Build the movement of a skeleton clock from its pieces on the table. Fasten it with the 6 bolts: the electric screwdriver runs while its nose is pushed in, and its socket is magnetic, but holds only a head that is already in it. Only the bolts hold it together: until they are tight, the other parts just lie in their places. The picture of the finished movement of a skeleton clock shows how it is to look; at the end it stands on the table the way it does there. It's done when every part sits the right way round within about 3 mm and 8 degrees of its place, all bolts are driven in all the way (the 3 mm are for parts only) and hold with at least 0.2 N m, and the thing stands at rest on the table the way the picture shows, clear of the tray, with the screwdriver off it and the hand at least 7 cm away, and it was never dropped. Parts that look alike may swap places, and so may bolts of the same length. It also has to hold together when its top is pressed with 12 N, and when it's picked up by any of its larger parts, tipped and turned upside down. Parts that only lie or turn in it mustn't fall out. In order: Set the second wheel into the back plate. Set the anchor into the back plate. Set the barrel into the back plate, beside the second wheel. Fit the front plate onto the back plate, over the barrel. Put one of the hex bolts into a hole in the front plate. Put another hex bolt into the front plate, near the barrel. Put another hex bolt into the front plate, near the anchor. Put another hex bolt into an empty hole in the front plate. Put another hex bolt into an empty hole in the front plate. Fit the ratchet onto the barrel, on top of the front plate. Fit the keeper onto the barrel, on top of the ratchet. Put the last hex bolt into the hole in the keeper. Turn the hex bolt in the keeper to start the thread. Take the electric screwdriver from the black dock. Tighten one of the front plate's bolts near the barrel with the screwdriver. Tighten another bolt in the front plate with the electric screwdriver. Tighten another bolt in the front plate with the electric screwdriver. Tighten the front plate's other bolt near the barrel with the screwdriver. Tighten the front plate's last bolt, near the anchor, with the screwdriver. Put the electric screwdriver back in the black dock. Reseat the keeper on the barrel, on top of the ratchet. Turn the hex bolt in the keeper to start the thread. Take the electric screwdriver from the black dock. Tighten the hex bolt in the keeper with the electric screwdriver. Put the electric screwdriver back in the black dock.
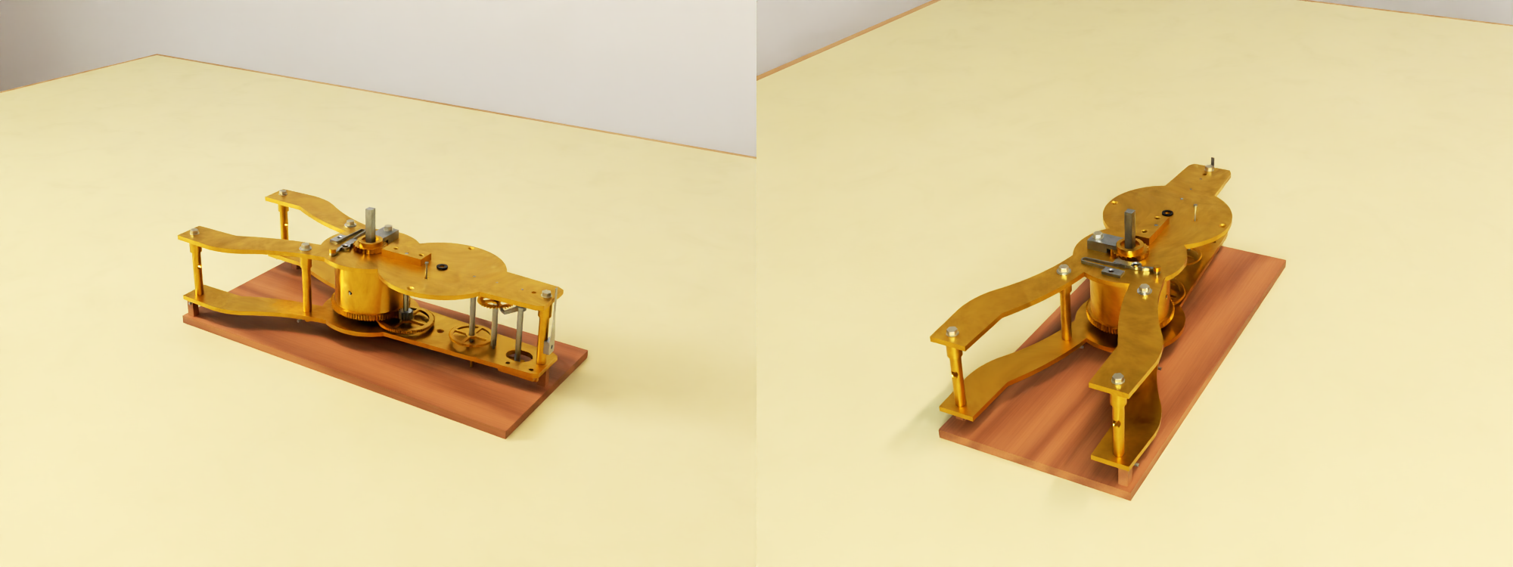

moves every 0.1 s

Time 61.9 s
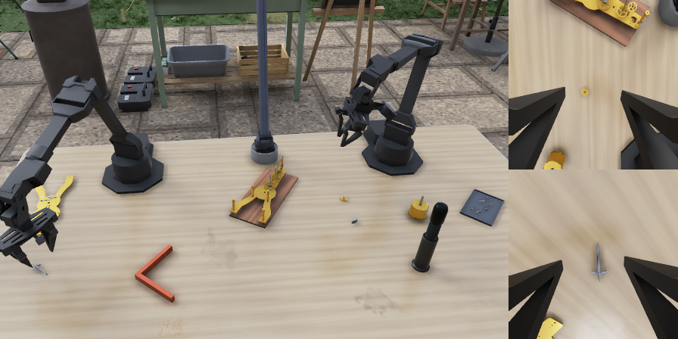C537 R355714437499600502439501420060 L562675517475597499501501600054

R488486500496503504500
hold
hold
hold
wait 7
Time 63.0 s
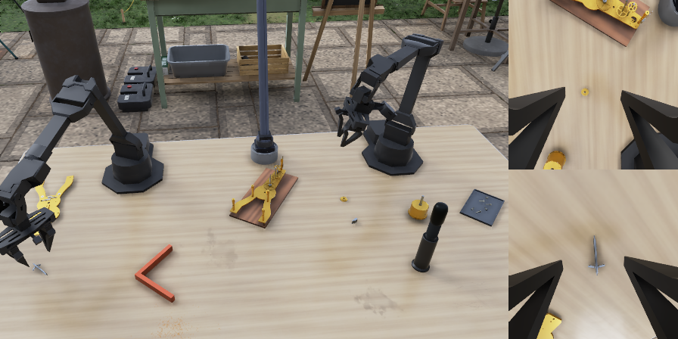C537 R353714438497600502439500421060 L562675517475597499501501600054

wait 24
R498487497497501502500
R498492497500500504500
R497496496503500508487
R497500496507499513500
R497502494509499517470
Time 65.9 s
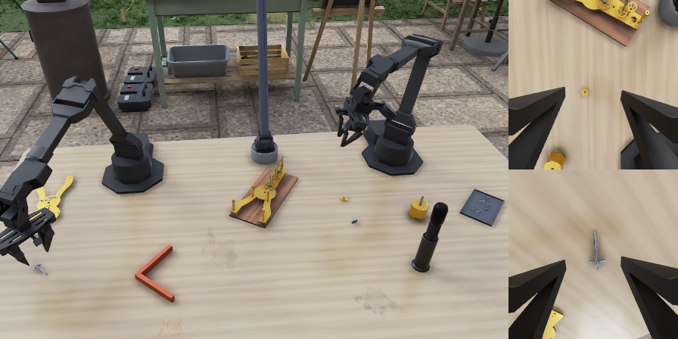C537 R352715439491599507438500422049 L562675517475597499501501600054

R496501493509499519500
R495502494508499519480
R495506495506499515500
R496510497504499511500
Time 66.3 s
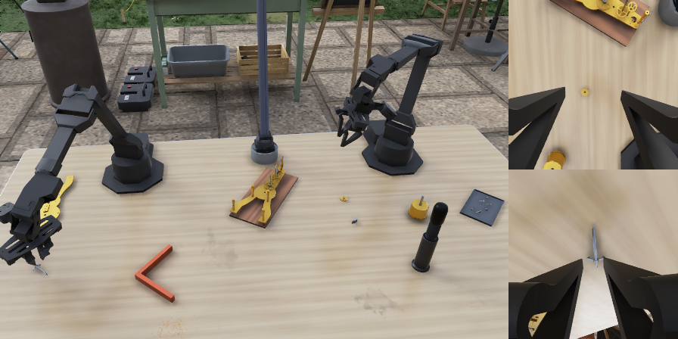C537 R351718438475595517438498421020 L562675517475597499501501600054

R497511497
R498508496
R500504497
hold
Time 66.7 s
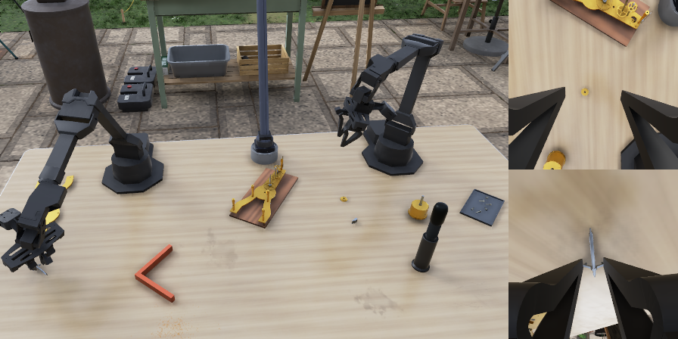C537 R350723438468593520439496421020 L562675517475597499501501600054

R501498498
hold
hold
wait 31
R501499497
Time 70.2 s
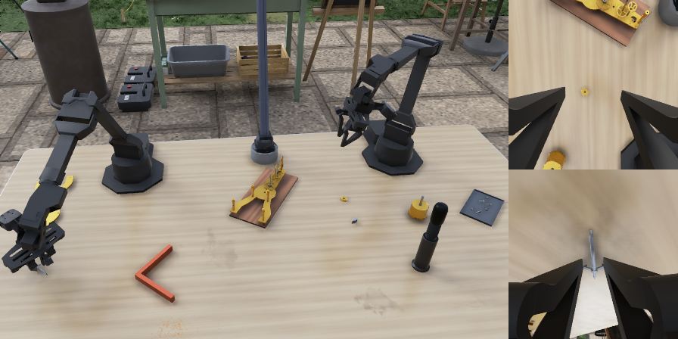C537 R350723438468593520439496421020 L562675517475597499501501600054

R501502496
R502504495
R502504495
R502502495
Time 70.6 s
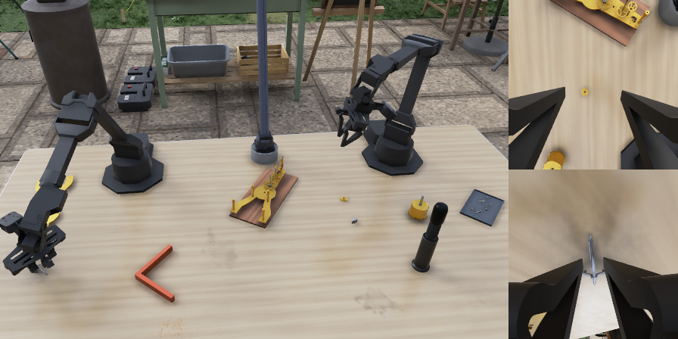C537 R350725438468593520439496421020 L562675517475597499501501600054

R501500495
R501498495
hold
hold
hold
R501496495
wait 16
R500493495497500500500
R499488495
R499486495496500501500
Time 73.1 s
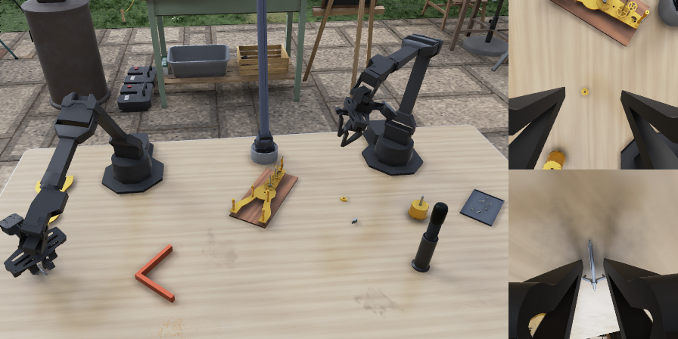C537 R351727438468593521439497421020 L562675517475597499501501600054

R499486495496500501494
hold
R499486496496500501494
hold
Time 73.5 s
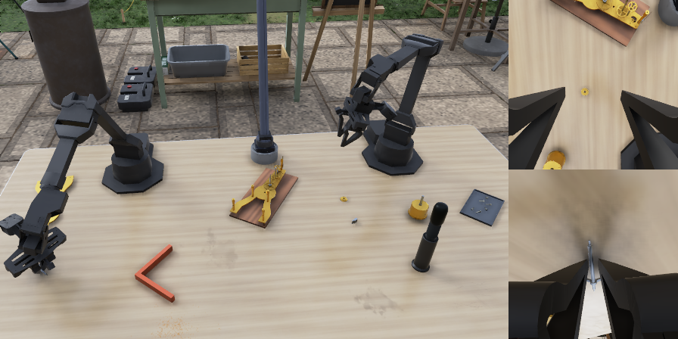C537 R351727438468593520439496421010 L562675517475597499501501600054

R499485496496500501497
hold
R499485496497500501497
hold
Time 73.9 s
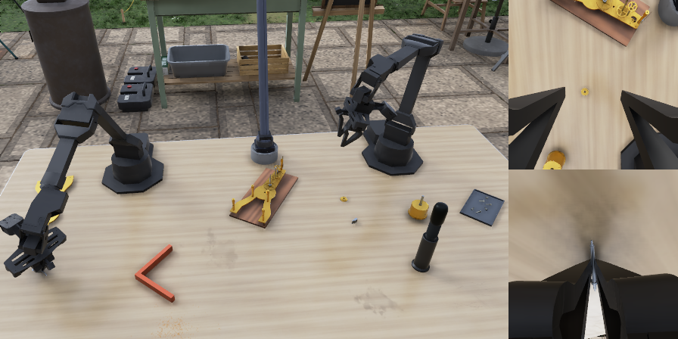C537 R351727438468593520439496421002 L562675517475597499501501600054

hold
hold
hold
hold
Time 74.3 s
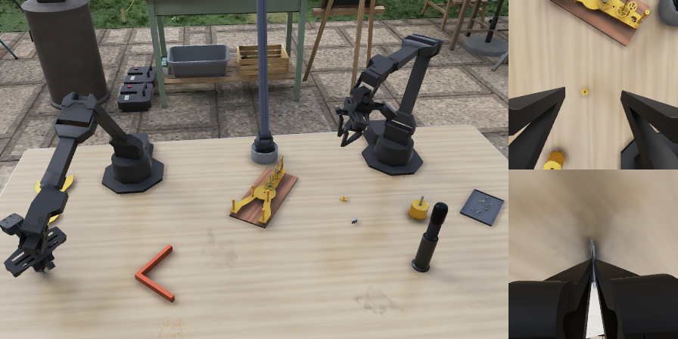C537 R351727438468592521439497421001 L562675517475597499501501600054

hold
hold
hold
R499486495496500501504
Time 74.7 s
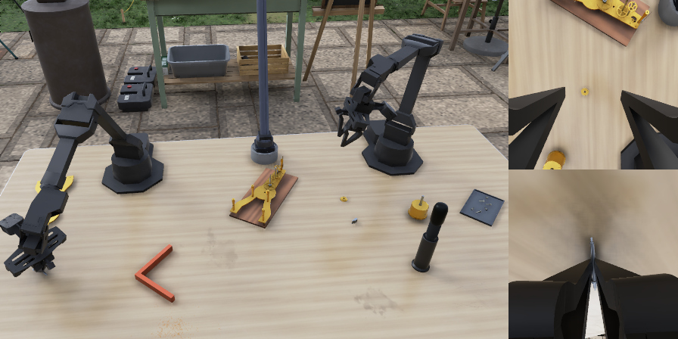C537 R351727438468592521439497421001 L562675517475597499501501600054

hold
hold
R499486495
R499486495496500501504
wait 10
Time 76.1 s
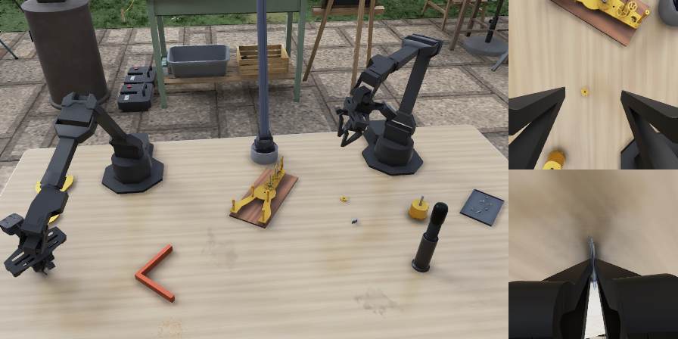C537 R351727438468593520439496421002 L562675517475597499501501600054

hold
hold
hold
hold
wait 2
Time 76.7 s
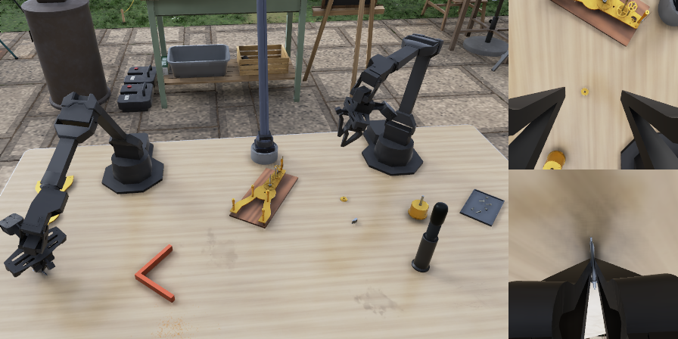C537 R351727438468593520439496421003 L562675517475597499501501600054

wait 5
R499483495 L498492498
R499477494496500501500 L496492496497500502500
R499470493495500501500 L494491494497501502500
R500462492 L492490493496501502500
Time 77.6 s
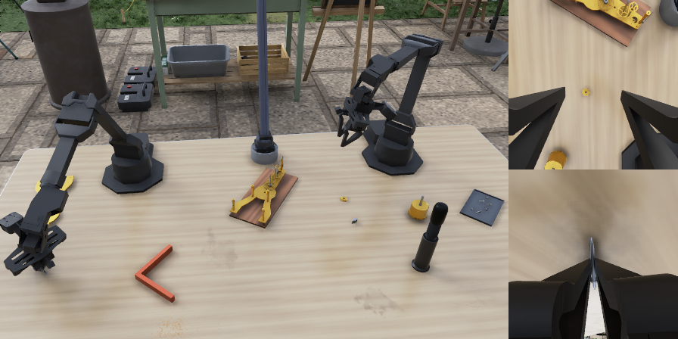C537 R351725438468592521439497421003 L562675516474597499501502600054

R504457490493500500500 L491488492496501502500
R511455488492502499500 L490486491495502502500
R524456484489504497500 L489484489495501503500
R538457479486507494500 L488483487494501503500
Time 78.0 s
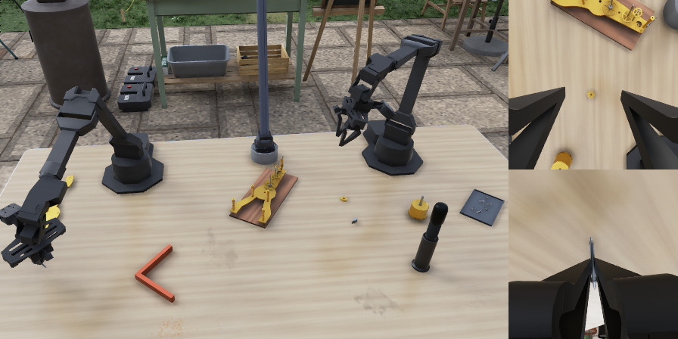C537 R354717437471594518436495423003 L560673513474596496501505600054

R553460475483509491500 L487482485494501503500
R564463473481510488500 L486481483493502503500
R570466473481511485500 L485479482492502504503
R573467473481512484500 L484477481491502504500
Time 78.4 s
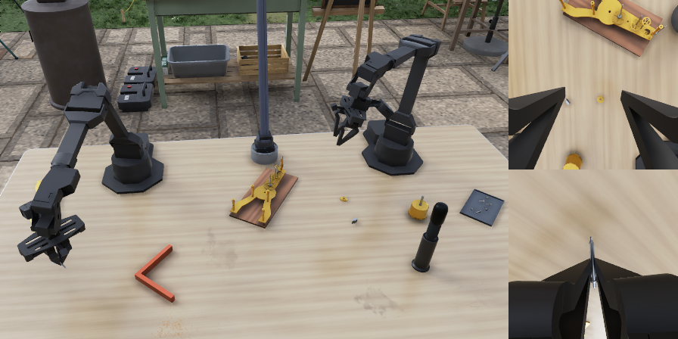C537 R373712431485599507426494433003 L556669508472596491502510599057

R574468475483513483500 L483476480491502504496
R575468478484513482500 L482475479491502504500
R576469482486513481500 L481475478491502504491
R576469486488514480500 L481474478490502504500
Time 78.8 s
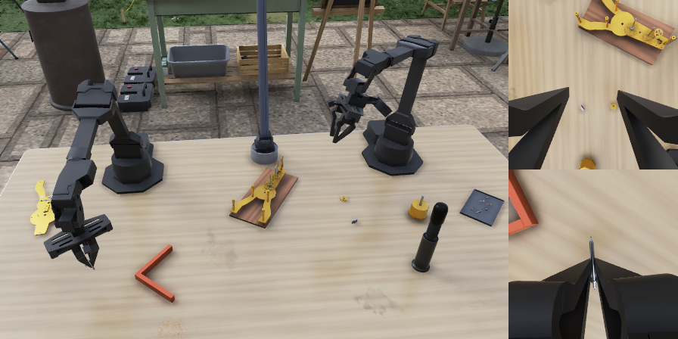C537 R396708426504600497416502446003 L552664502470594484502518598047

R576469491490515480500 L481474479490502504497
R576468494491515479500 L481474479490502504500
R576467497493515479500 L481474479490502505496
R576466500495514478500 L481474479490502505500
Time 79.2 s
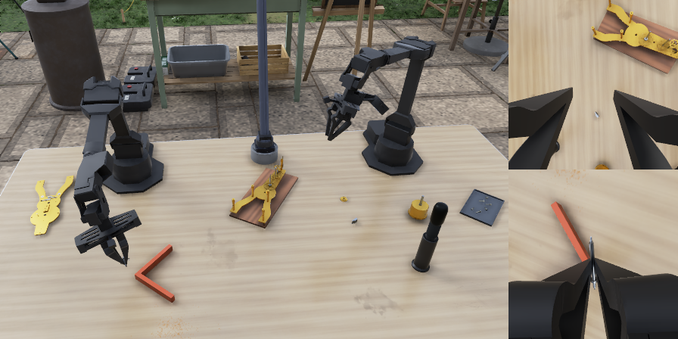C537 R416704424521597490410516459003 L548659496468592477503525597040

R576464502497515477500 L481474479490502505497
R575463504498515477500 L481473479490501504500
R574462506500515476500 L481473479489501504497
R574461508501515476500 L481473479489501504500
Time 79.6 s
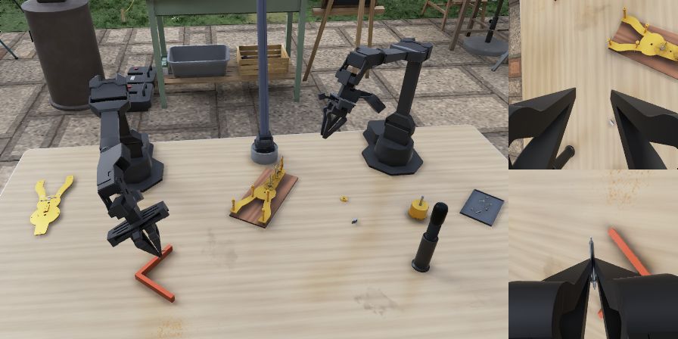C537 R442697425544589486411540478003 L542653488465588468503535594034

R573459511503515475500 L481473479489501505496
R572456514505516475500 L481473479490501505500
R571454517507516475500 L481474478490502505497
R570453520509516474500 L480475478489502505500
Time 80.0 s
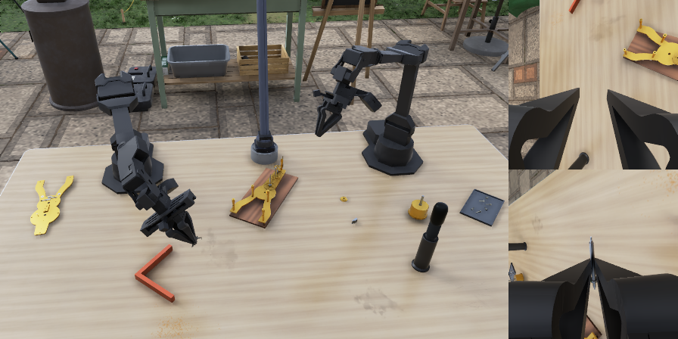C537 R464690429561577484422562499003 L537648482462584461502543590027

R569452523511515474500 L480476478489501504497
R567452526514515473500 L480478478490501504500
R565450528516515473500 L481480480491501504496
R563449529518515473500 L482483482491501504500
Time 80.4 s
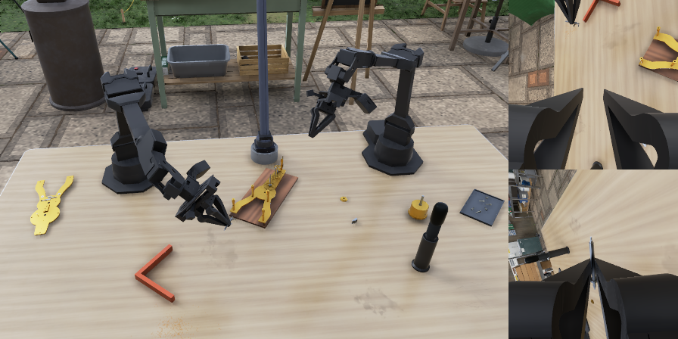C537 R484681436577562485442578525003 L531645474460580455501550587020

R560448531520515474500 L484486483492501504500
R557448533522514474500 L485488485493501504500
R553448534524513475500 L486491486494501503500
R548449534525512476500 L487493487494501503500
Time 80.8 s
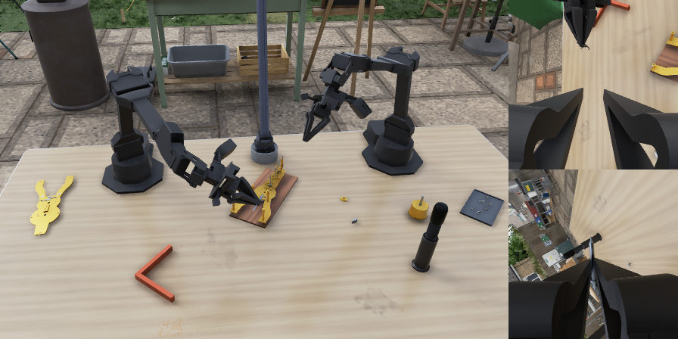C537 R502671446588546486469578555003 L527645469459577451500554584020

R543450534526511477500 L489496487
R539452533525510478500 L490498487
R533455531524509480500 L491499488
R527459528521508483500 L492500488497500503500
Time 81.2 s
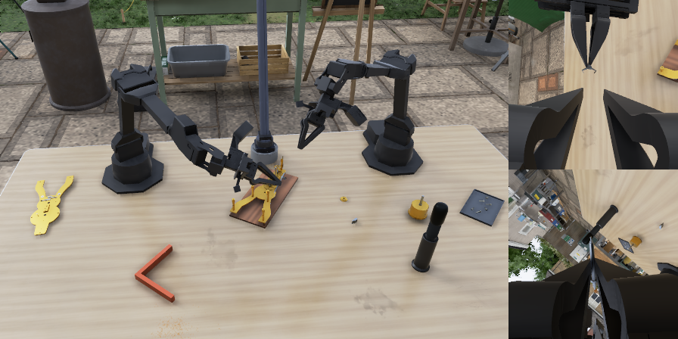C537 R514664454594533487488564576003 L524648466458576450501556583020

R519464523517506486500 L494499489
R513468518511504489500 L495498489
R507472512507502492500 L496497490
L497496491
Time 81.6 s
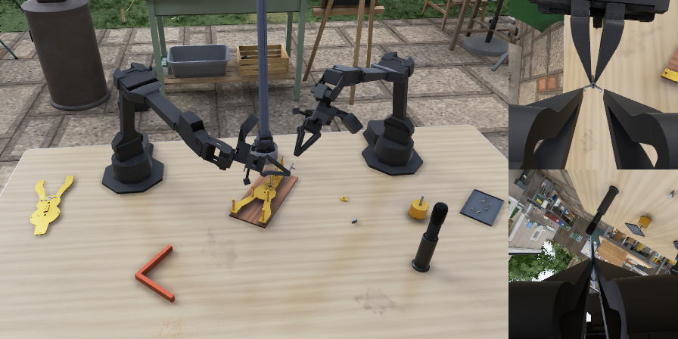C537 R520660459596526487499549587003 L522652463458575450500556583020

R500476506 L498494493
L499492494
hold
hold
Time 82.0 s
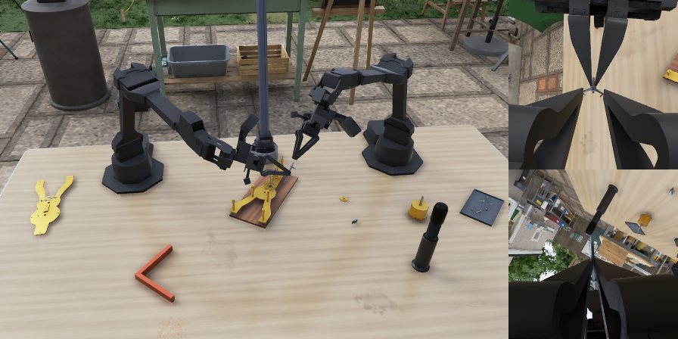C537 R520660459596526487499548588003 L521653462457575450500556583020

hold
L501488497
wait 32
L501487498497500502500
L500488498497502500500
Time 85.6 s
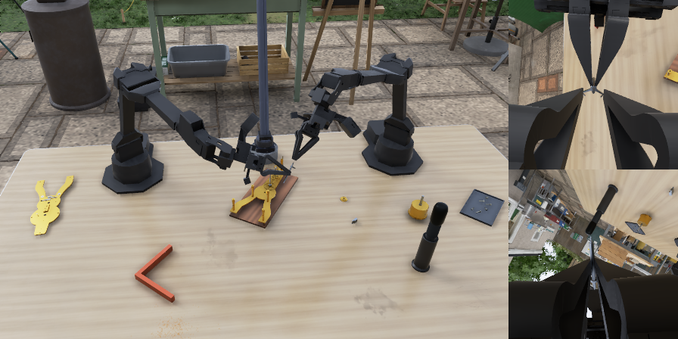C537 R520660459596526487499548588003 L521653462458575450500556583020

L498489499496503499500
L498489499496504499500
L497489500496504499500
hold
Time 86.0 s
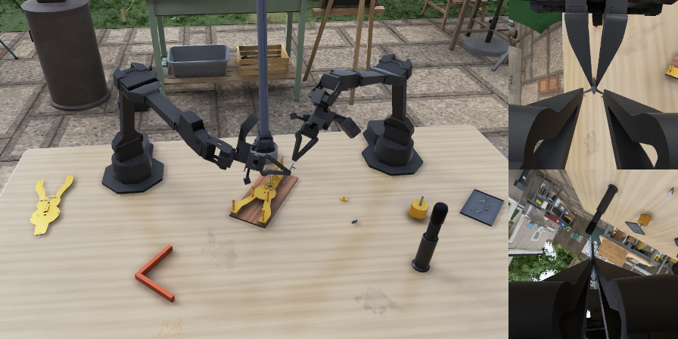C537 R520660459596526487499548588003 L521654462458576450504557582020

L497488501497503500500
hold
hold
hold
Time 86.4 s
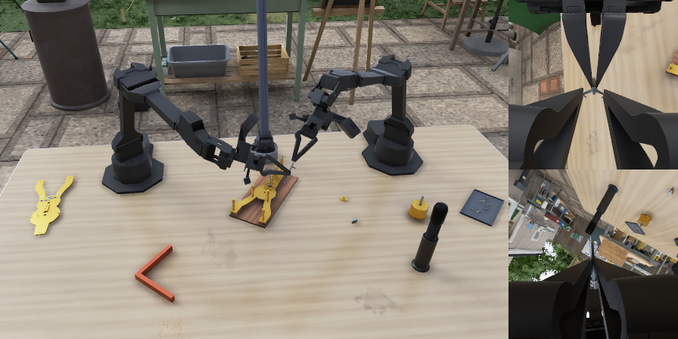C537 R520660459596526487499548588003 L521654461459576450507557582020

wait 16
L497488502
L497490499
L496492496
L496493495
L496493495
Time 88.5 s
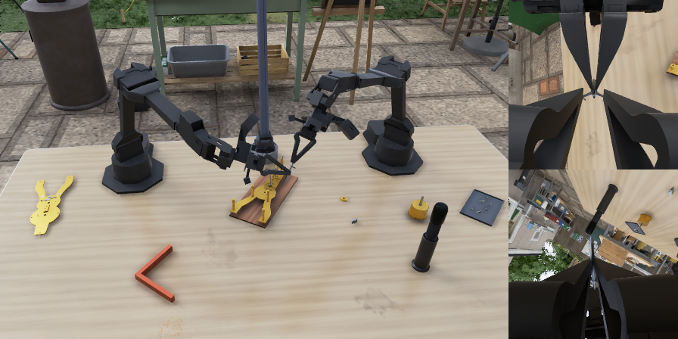C537 R520660459596526487499548588003 L520655461459576450508557582020

L497492496
L498491497
L498490497
hold
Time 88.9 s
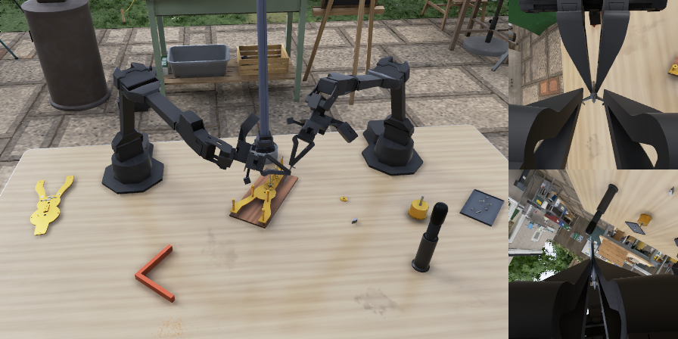C537 R520660459596526487499548588003 L519656460458576450508557581020

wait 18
L500489499
L501486499
L502485500
L502484501
hold
hold
L501483500497501503480
hold
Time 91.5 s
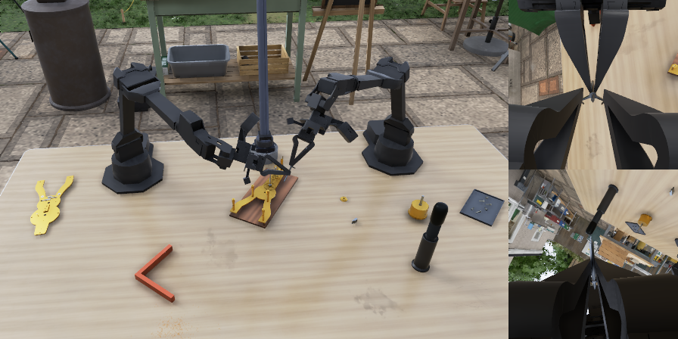C537 R520660459596526487499548588003 L519656460459576451508557582017

hold
hold
hold
hold
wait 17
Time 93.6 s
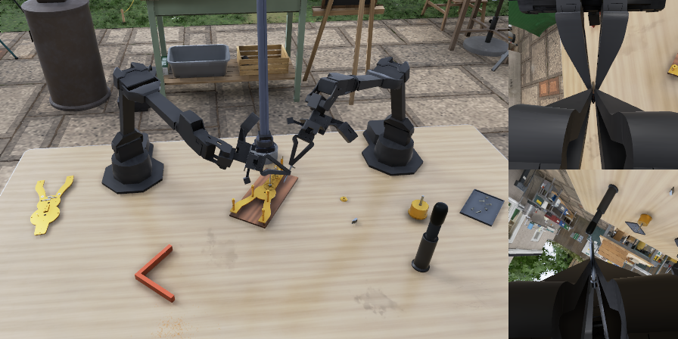C537 R520660459596526487499548588003 L519656460458576451508557582002

R499478504498500496514
R499478504498500496513
hold
hold
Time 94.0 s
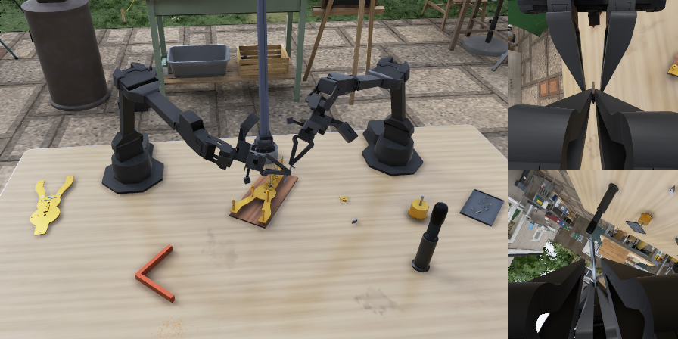C537 R520660459596525486500547588016 L519656460458576451508557582002

R499479504497500497500
hold
hold
R499479505
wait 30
R497479505
R492477504
R486476505
R479475504
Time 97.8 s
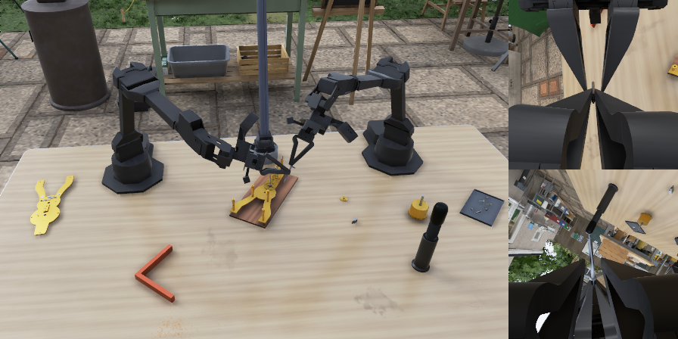C537 R519659460596526487499547588016 L519656460458576451508557581002

R472474503497501497500 L501483503497501501500
R465473504 L500482510497504500500
R460473506 L497482519496508498500
R456474508 L493485529496513495500
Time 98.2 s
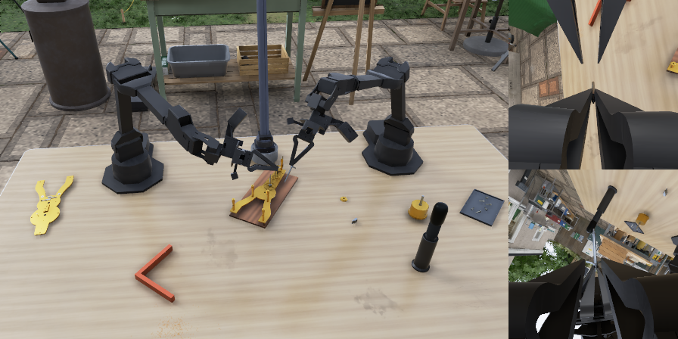C537 R510657461596526487500548588016 L519657461459577452512557581002

R457477510498500498500 L489487539497517492500
R462483513498499499500 L487489548497522490500
R469491521498497500500 L488492553497525488500
R478501531498495501500 L489495556497528486500
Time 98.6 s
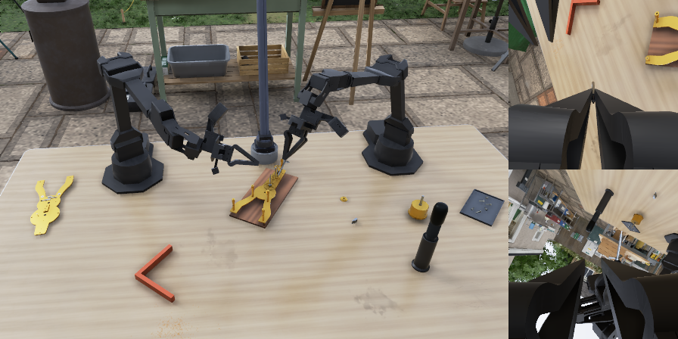C537 R499656464596526487499547588016 L515660472460583460537554576002

R486510540499493502505 L491496558497530486500
R493519547500491503500 L493497558497531486500
R499526553500489504510 L495497558498531486500
R503531557500487505500 L497498558498531487500
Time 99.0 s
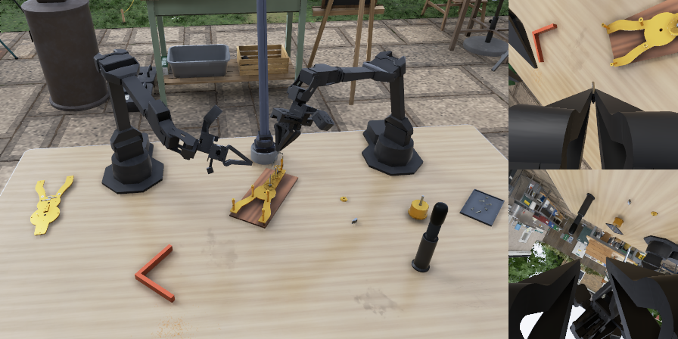C537 R495665476595532496489546588027 L512665489466590472569544557002

R504535557500487506506 L500500557498531487500
R505540556501487507500 L502500557498532488500
R504542556501487507507 L503501556499532488500
R503542556501487507500 L505501555500533489500
